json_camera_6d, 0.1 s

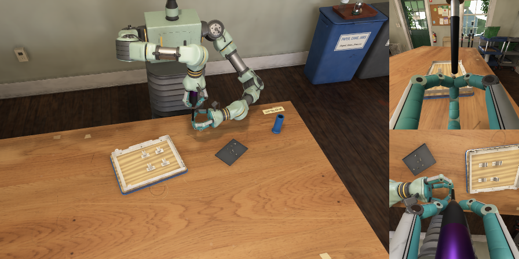R -7 -121 1309, -5 69 73, -98 -18 10, 24, tips 0 -22 144, 17 9 144, -17 9 144. L -12 -26 1407, -94 28 -19, -32 -93 18, 0, tips 0 8 131, 7 -4 131, -6 -3 131. Base. Camera 1165, 2 -68 -73
{"right": {"position": [-0.007, -0.121, 1.309], "rotation": [-0.204, 0.705, -0.679, -0.978, -0.182, 0.104], "gripper": 0.024, "thumb": [0.000, -0.022, 0.144], "index": [0.017, 0.009, 0.144], "middle": [-0.017, 0.009, 0.144]}, "left": {"position": [-0.012, -0.026, 1.407], "rotation": [0.129, -0.225, -0.966, -0.316, -0.933, 0.175], "gripper": 0.000, "thumb": [0.000, 0.008, 0.131], "index": [0.007, -0.004, 0.131], "middle": [-0.006, -0.003, 0.131]}, "base": [0.000, 0.000, 0.000]}

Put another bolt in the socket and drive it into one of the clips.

{"right": {"position": [-0.009, -0.128, 1.305], "rotation": [-0.204, 0.706, -0.678, -0.978, -0.183, 0.105], "gripper": 0.009, "thumb": [0.002, 0.003, 0.129], "index": [-0.015, -0.012, 0.116], "middle": [0.005, -0.005, 0.129]}, "left": {"position": [-0.012, -0.026, 1.407], "rotation": [0.129, -0.225, -0.966, -0.315, -0.933, 0.175], "gripper": 0.000, "thumb": [0.000, 0.007, 0.131], "index": [0.004, -0.002, 0.129], "middle": [-0.004, -0.002, 0.130]}, "base": [0.000, 0.000, 0.000]}
